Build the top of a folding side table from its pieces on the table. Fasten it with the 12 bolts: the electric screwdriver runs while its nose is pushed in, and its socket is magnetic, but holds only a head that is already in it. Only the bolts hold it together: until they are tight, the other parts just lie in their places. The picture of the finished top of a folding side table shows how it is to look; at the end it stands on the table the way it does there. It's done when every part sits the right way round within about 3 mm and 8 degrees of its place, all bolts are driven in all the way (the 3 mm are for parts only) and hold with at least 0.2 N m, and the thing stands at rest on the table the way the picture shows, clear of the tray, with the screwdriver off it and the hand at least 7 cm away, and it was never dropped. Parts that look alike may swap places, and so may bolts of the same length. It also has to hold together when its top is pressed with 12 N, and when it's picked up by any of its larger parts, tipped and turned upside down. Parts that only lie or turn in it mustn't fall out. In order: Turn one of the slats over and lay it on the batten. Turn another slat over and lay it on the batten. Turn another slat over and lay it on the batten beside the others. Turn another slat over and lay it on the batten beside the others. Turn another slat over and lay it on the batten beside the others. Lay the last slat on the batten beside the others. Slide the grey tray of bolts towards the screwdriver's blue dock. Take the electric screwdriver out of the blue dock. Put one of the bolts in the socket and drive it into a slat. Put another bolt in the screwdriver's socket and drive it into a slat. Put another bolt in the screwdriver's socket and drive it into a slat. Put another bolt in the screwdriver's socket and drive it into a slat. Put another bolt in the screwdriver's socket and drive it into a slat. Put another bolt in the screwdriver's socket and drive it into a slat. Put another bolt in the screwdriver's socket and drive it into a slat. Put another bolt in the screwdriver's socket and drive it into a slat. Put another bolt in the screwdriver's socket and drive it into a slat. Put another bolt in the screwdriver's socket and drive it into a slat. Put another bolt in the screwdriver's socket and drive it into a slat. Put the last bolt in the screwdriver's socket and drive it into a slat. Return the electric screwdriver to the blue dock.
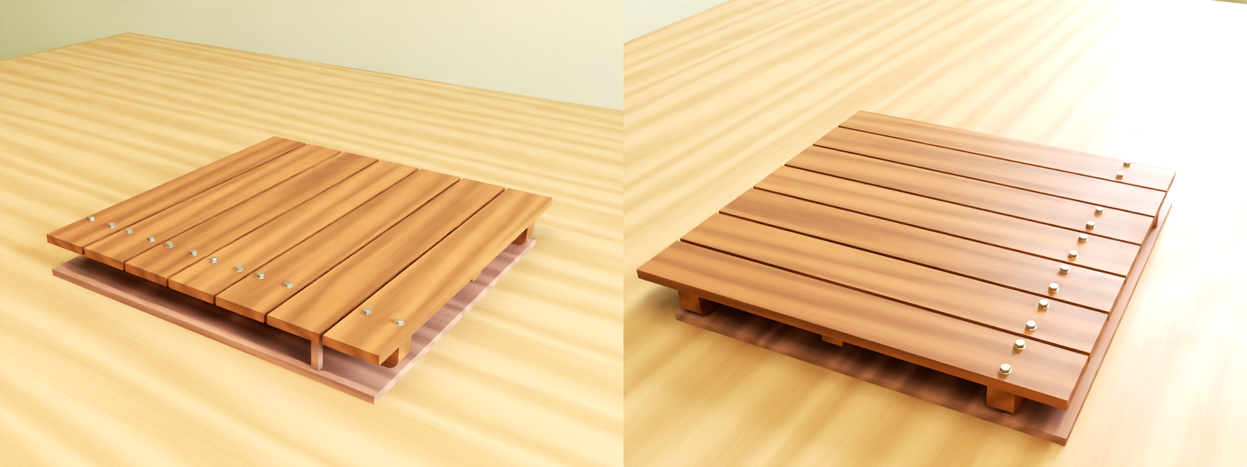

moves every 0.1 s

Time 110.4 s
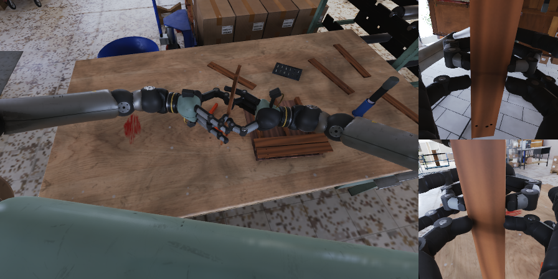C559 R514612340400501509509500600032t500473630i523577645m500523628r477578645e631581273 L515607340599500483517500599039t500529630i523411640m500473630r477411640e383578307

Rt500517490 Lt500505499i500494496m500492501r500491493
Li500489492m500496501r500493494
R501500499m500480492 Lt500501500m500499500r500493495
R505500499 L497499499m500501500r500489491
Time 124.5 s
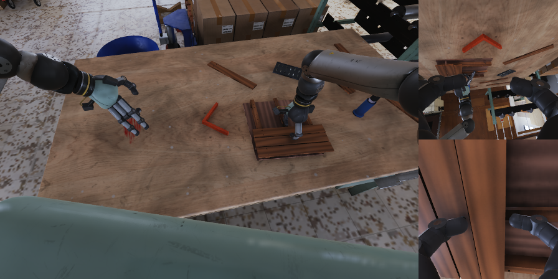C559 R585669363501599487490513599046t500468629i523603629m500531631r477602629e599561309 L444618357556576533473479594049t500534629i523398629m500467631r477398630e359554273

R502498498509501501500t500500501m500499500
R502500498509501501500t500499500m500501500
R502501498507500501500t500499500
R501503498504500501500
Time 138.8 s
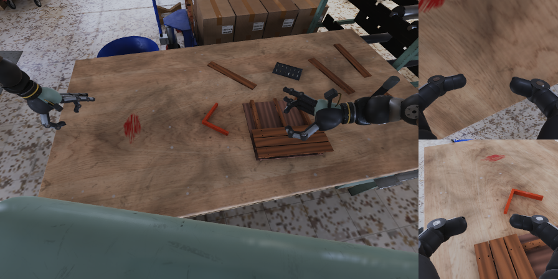C559 R559621341407534515514495599047t500467629i523602629m500532630r477601631e642568255 L366648364513599508451514414049t500534629i523398629m500467631r477398630e364559287

R486483486500501522500 L462514503493465506500
R488486487500501519500 L468510503495471505500
R491489490500501515500 L476508501497478505500
R494491492500500512500 L483506501498483504500
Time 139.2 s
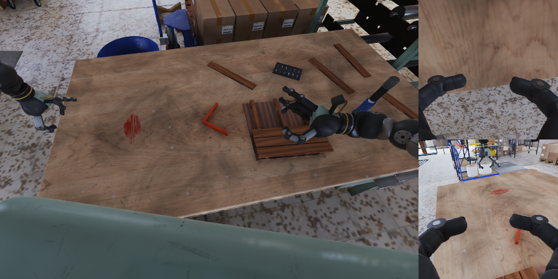C559 R553614336402508516516499599047t500467629i523602629m500532630r477601631e642573249 L351653365503600503493503400049t500534629i523398629m500467631r477398630e369561295

R495494494500500508500 L487504500499488503500
R497496497500500505500 L492502499499492502500
L496500499
hold
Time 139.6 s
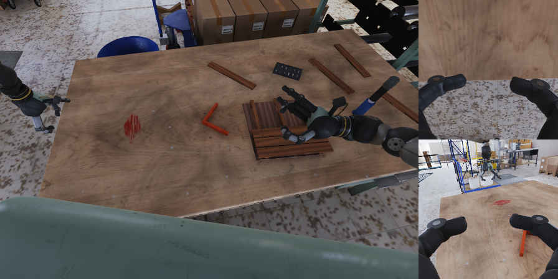C559 R552611335401500516516500599047t500467629i523602629m500532630r477601631e642575249 L347655365500600501507501400049t500534629i523398629m500467631r477398630e372562298

hold
hold
hold
B501498497
L501499499 B504492486
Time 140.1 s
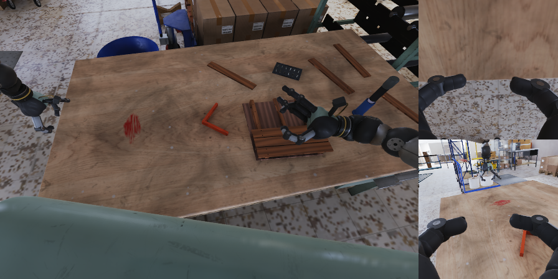C559 R552612335401500516516500599047t500467629i523602629m500532630r477601631e642575248 L347655365500600501506501400049t500534629i523398629m500467631r477398630e372562299

B509482470
B514473454
B517466443
R504501499 B519461435
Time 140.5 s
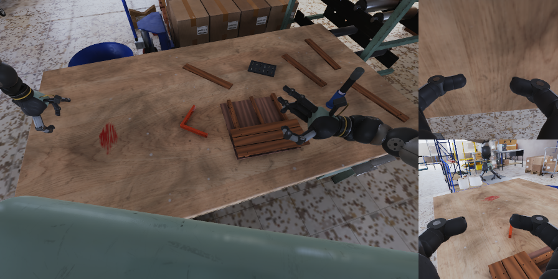C559 R553612335401500516516500599047t500467629i523602629m500532630r477601631e643575249 L348655366501600502506502400049t500534629i523398629m500467631r477398630e373562298

B519460433
B518462436
B516466442
B512474456
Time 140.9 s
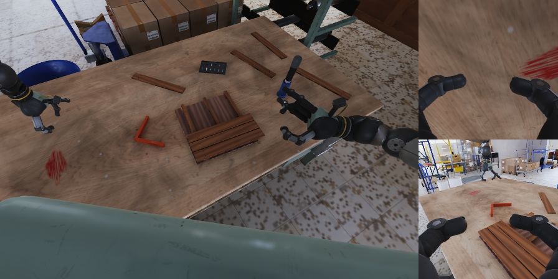C559 R551612334401499516516500599047t500467629i523602629m500532630r477601631e641575248 L347655365500600501506501400049t500534629i523398629m500467631r477398630e370562298

B508483470
B505492485
B505496489
B511492479
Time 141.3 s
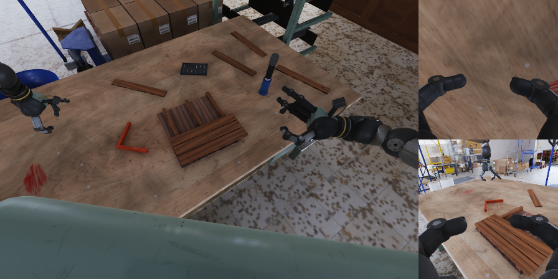C559 R551612334401500516516500599047t500467629i523602629m500532630r477601631e642575249 L347655365500600501506501400049t500534629i523398629m500467631r477398630e371562298

B519484462
L507497503500500501500 B526477448
B531472438
B533469433
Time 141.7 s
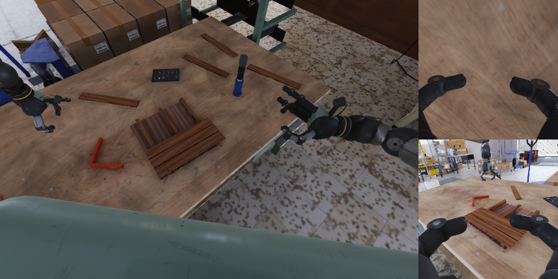C559 R553612335401500516516500599047t500467629i523602629m500532630r477601631e643575249 L348655366500600502506502400049t500534629i523398629m500467631r477398630e372562298

B532470435
R497497495501500500500 B529473440
B525478448
B519484461
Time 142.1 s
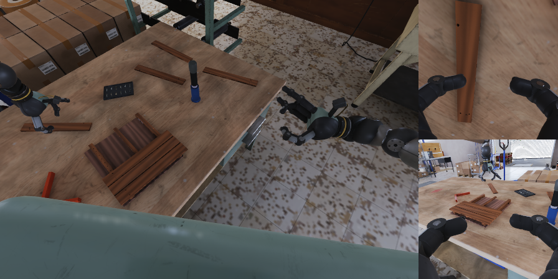C559 R551612334401499516516500599047t500467629i523602629m500532630r477601631e641575248 L347655365500600502506502400049t500534629i523398629m500467631r477398630e370562297

B511491477
hold
hold
hold
